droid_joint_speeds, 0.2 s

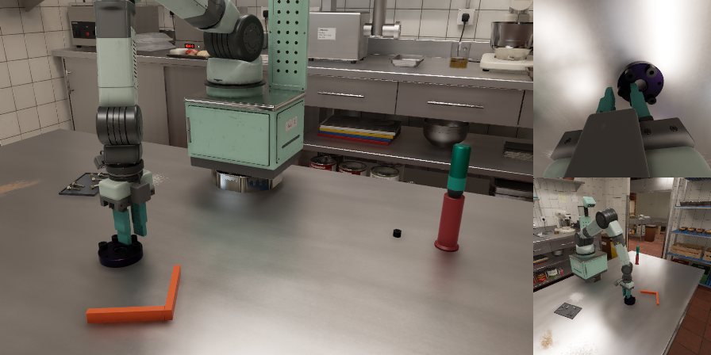R joints 10 55 12 110 -35 18 -52, 442 -28 36, 0 0 -100, 99 -11 0, 30. Camera 1084 568 480, -84 -40 -36, -42 91 0

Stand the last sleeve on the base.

[0.06, -0.13, 0.08, 0.05, 0.04, 0.10, -0.04, 0.68]
